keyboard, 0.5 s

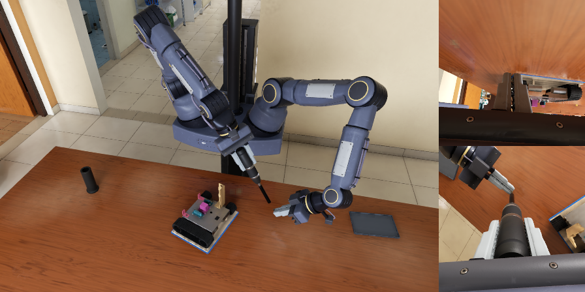R 80 675 754, 46 87 -20, -84 35 -41, 32. L 190 858 705, -68 67 31, -41 0 -91, 2. Base. Camera 915, -1 62 78, 100 1 0

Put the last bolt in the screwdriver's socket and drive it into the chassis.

R> x32 L> a5 r7 w3 i2 j4 x2
